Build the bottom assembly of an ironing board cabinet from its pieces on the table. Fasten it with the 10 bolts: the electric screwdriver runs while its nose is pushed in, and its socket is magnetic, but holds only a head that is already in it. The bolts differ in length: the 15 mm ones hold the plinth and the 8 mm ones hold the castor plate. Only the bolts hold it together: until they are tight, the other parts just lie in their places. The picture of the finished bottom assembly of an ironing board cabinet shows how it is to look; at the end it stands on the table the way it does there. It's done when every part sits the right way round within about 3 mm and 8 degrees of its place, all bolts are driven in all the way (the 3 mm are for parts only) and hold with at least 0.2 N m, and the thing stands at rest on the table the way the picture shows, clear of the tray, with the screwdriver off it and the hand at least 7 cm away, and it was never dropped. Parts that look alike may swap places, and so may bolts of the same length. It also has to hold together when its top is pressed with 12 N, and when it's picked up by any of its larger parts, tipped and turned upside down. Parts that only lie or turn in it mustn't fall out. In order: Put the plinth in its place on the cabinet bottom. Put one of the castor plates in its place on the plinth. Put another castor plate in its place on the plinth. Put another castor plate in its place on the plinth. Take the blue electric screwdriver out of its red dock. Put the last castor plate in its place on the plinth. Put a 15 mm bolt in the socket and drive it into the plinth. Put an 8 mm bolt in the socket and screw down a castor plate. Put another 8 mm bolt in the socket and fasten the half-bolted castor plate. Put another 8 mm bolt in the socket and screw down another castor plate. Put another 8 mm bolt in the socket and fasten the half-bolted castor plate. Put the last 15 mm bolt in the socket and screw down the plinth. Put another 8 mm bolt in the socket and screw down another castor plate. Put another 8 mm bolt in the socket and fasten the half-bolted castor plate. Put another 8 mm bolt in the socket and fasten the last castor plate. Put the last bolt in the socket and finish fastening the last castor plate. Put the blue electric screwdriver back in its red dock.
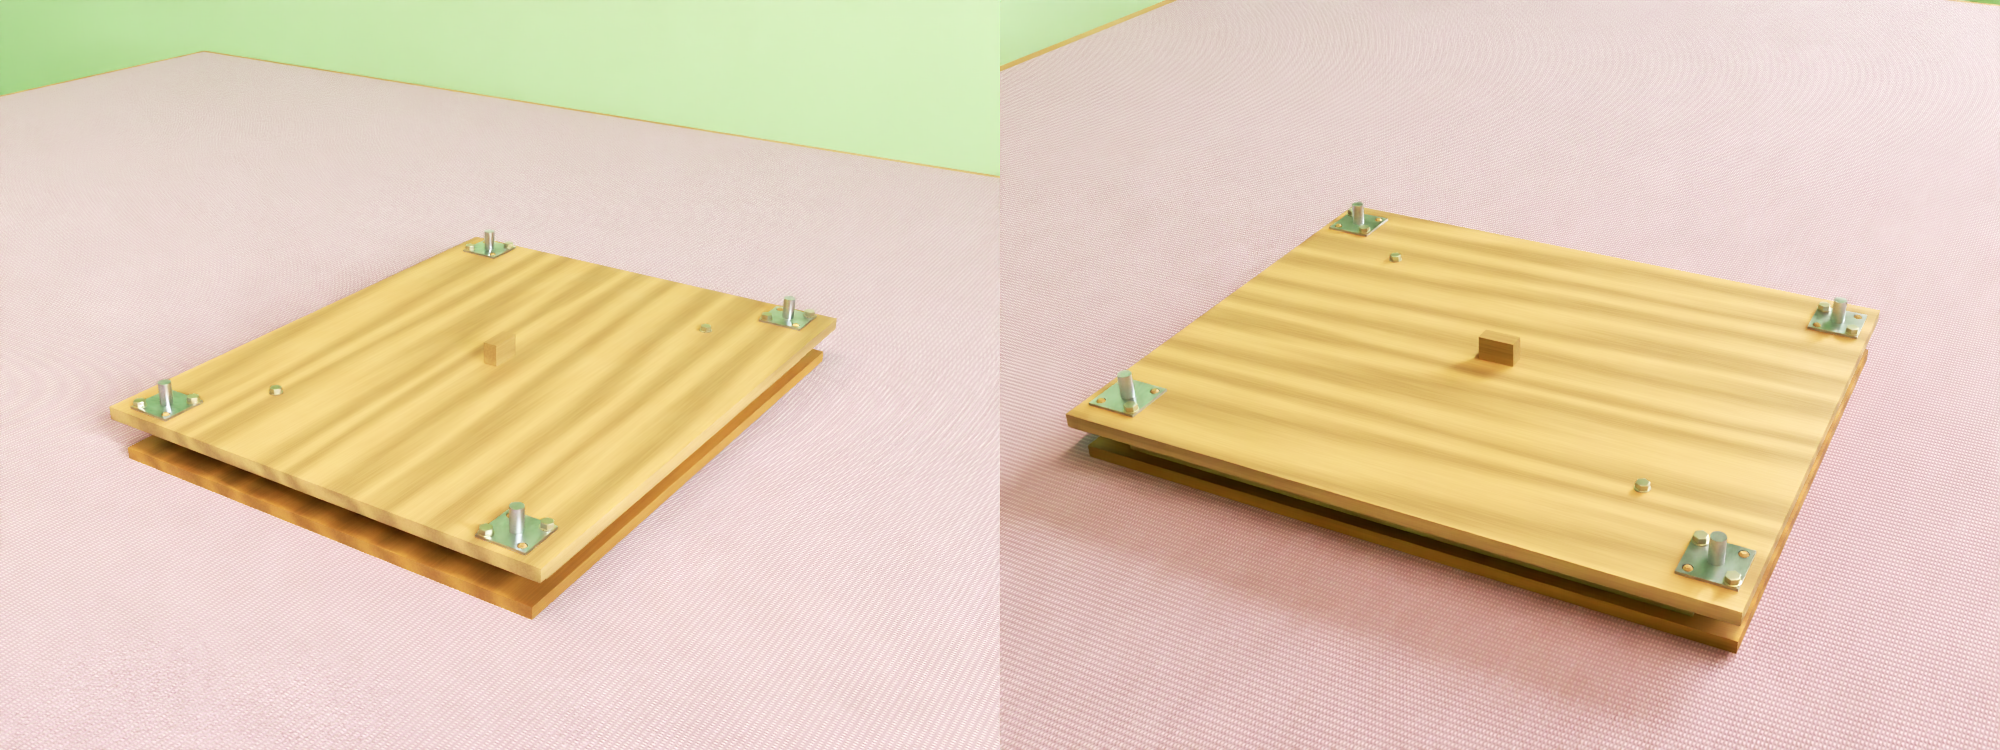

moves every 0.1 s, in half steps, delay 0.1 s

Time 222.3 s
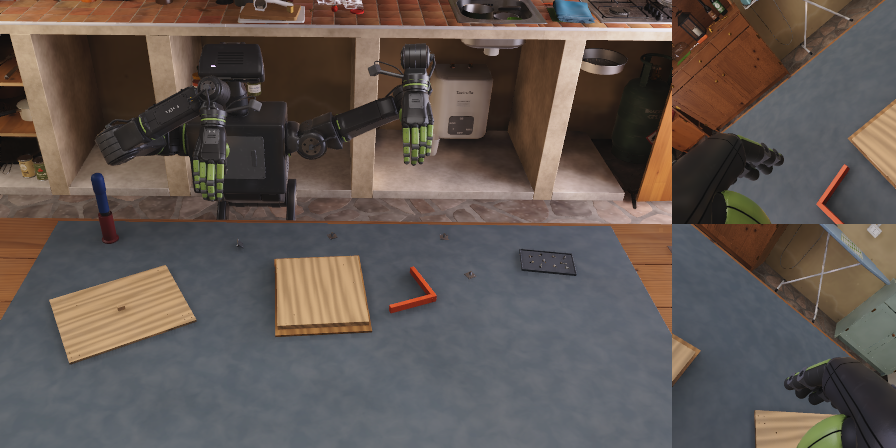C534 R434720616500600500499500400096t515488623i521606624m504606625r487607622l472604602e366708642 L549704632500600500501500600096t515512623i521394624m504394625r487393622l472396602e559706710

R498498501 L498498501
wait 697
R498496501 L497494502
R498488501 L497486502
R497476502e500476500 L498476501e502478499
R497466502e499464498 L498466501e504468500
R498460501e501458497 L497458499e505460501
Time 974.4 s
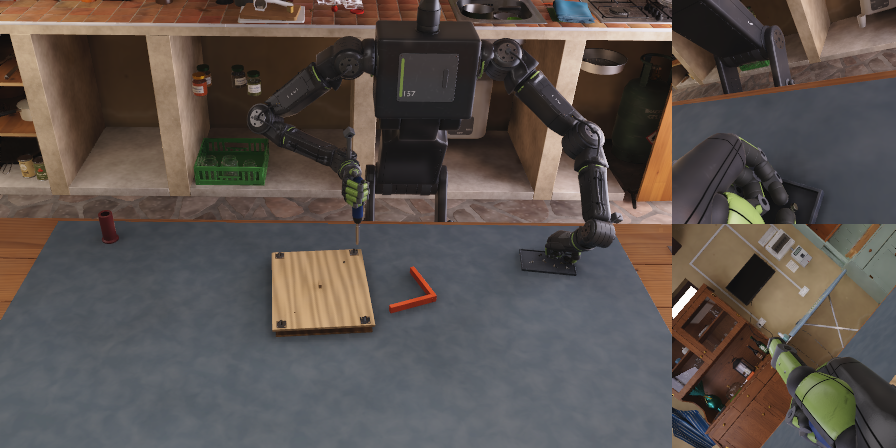C534 R531734630576497435435491425000t565595580i522545572m505544573r489541573l471545571e453731724 L667798640515598516558504419000t518463606i519443608m507457574r490460566l479461559e676721676

hold
hold
L499500503t499502501
hold
hold
Lt499502502
hold
hold
hold
hold
Lt499502502
hold
hold
Lt499503502
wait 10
Lt499504502
hold
hold
L500500500
L501498502
L503498501
L503498501
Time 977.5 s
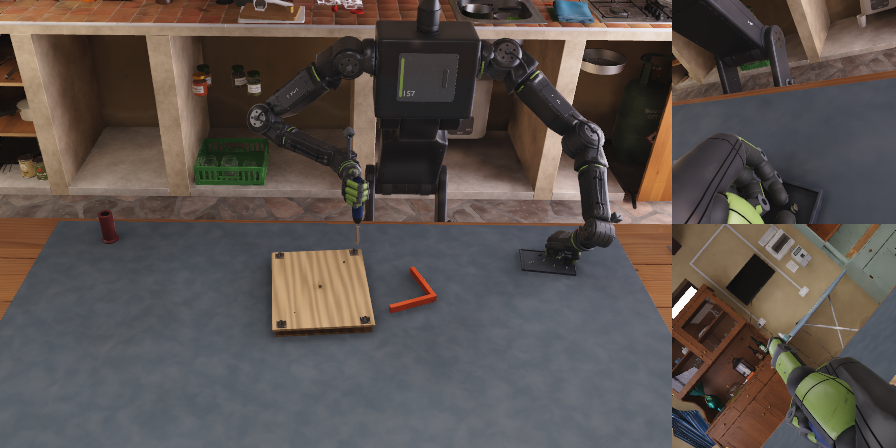C534 R531734630576497435435491425000t565595580i522545572m505544573r489541573l471545571e453731724 L667797640515598516558504419000t517465607i519443608m507457574r490460566l479461559e676721676

L503500501
L501504502t500502502
Lt500501501
hold
hold
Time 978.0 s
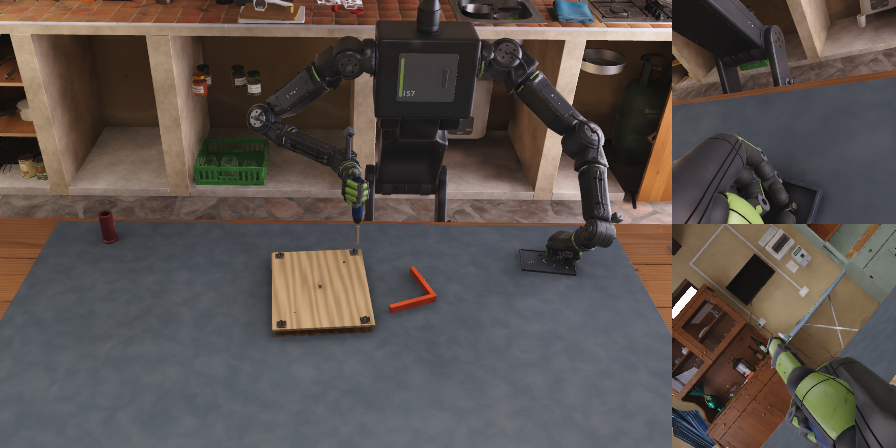C534 R531734630576497435435491425000t565595580i522545572m505544573r489541573l471545571e453731724 L668797640515598515558504419000t517464607i519443608m507457574r490460566l479461559e676721676

hold
hold
Lt500501502
hold
hold
Lt500501501
hold
Lt500500501
hold
hold
hold
hold
Lt499500500
hold
hold
hold
Lt501500500
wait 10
L500500504t500499500i500502500
Lt500496501i501505500
hold
L501500502t500497501i501504500
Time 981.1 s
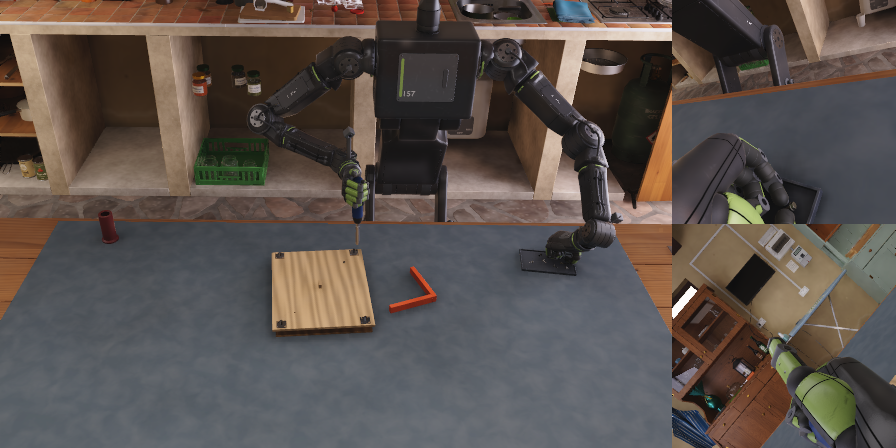C534 R531734630576497435435491425000t565595580i522545572m505544573r489541573l471545571e453731724 L668798640515598516558504419000t518461606i519446608m507457574r490460566l479461559e676721676

Lt500497500
Lt500501500i500501499r500500499
Lm500500499
Ll500500499
Lm500500498r500500499
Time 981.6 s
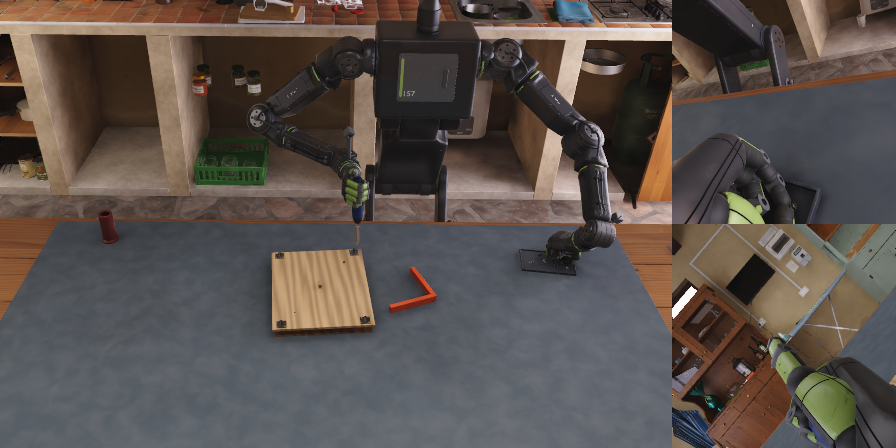C534 R531734630576497435435491425000t565595580i522545572m505544573r489541573l471545571e453731724 L668798640515598516558504419000t518460606i519447608m507457574r490460565l479461559e675721676

hold
hold
hold
hold
hold
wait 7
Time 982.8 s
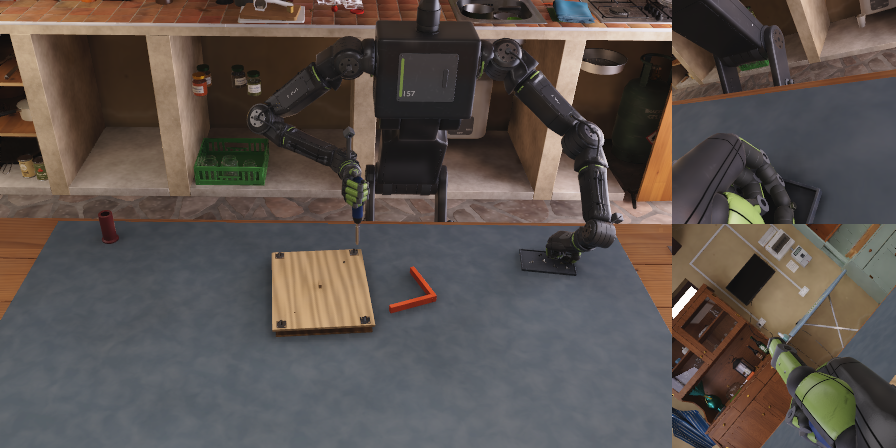C534 R531734630576497435435491425000t565595580i522545572m505544573r489541573l471545571e453731724 L668798640515598516558504419000t518460606i519447608m507457572r490460564l478461558e675721676

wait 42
Li500502499r500499499l501500499
Lm500500499
Lr500500498
Lm500500498l500500499
hold
L501498502
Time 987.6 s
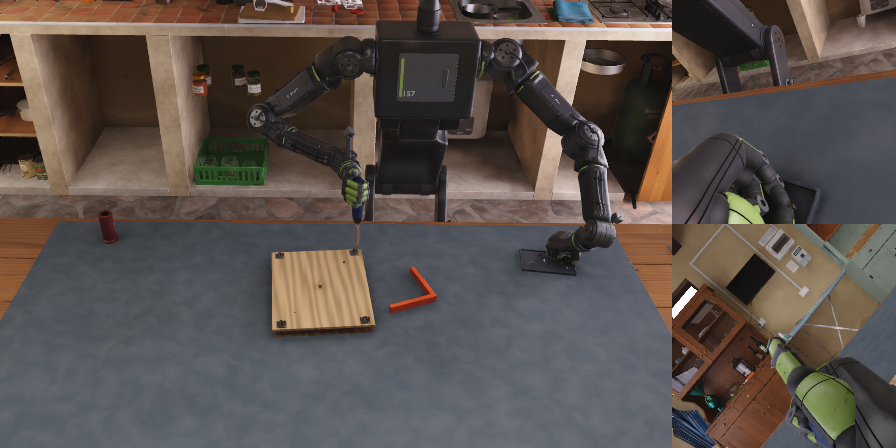C534 R531734630576497435435491425000t565595580i522545572m505544573r489541573l471545571e453731724 L668798640515598516558504419000t518461606i519447608m507456570r490460563l479461557e675721676

L501496502
L499492503
L499490503t500499499
L499490503
L498492501
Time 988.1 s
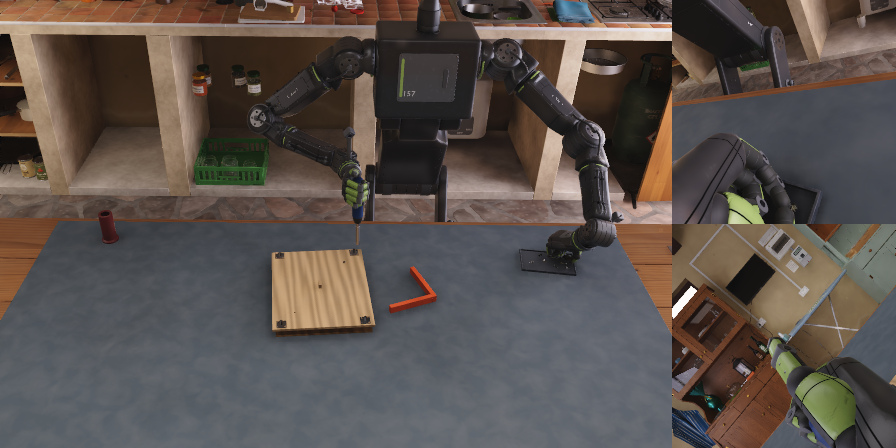C534 R531734630576497435435491425000t565595580i522545572m505544573r489541573l471545571e453731724 L668796640515598516558504419000t518461606i519448608m507457570r490460562l479461556e676720676

hold
hold
hold
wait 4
L498492501
L498488501
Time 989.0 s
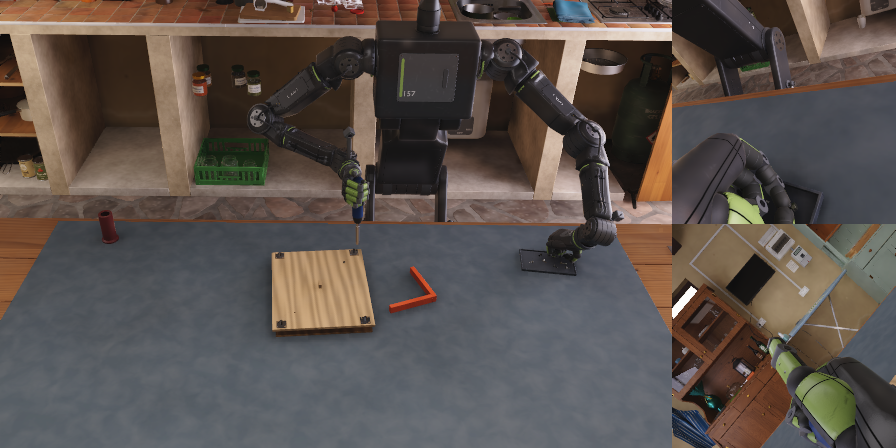C534 R531734630576497435435491425000t565595580i522545572m505544573r489541573l471545571e453731724 L667795640515598516558504419000t518461606i519448608m507457570r490460562l479461556e677720676

L501490502
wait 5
Lm499500501
hold
hold
hold
hold
